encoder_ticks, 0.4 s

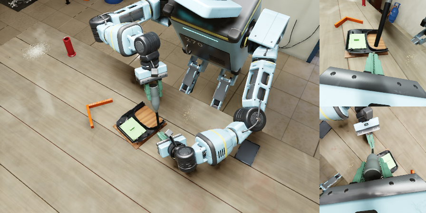R joints 120 23 -72 105 -97 89 20, 504 -11 255, 24 28 -93, 87 -50 7, 37. L joints 87 19 -53 58 112 -90 88, 555 53 81, -39 -79 -47, -87 48 -8, 2. Torso joints 372. Base. Camera 1036 376 1062, -49 -34 -80, -56 83 -1
3408,2309,1233,3241,949,3062,2275,37,3038,2265,1450,2706,3327,1021,3045,2,372,0,0,2048

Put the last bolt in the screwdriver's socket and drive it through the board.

3401,2303,1227,3234,938,3054,2273,0,3037,2265,1450,2707,3327,1021,3046,4,373,0,0,2048
